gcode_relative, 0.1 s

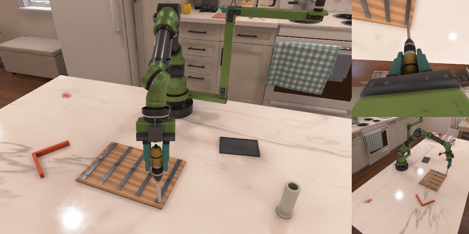R 542 140 168, 31 10 -94, -32 95 -1, 35. Camera 988 351 632, -79 -28 -54, -33 95 -1

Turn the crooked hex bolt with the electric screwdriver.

G91 G1 X0.0 Y0.0 Z0.0 A0.0 B0.0 C0.0 S0.0
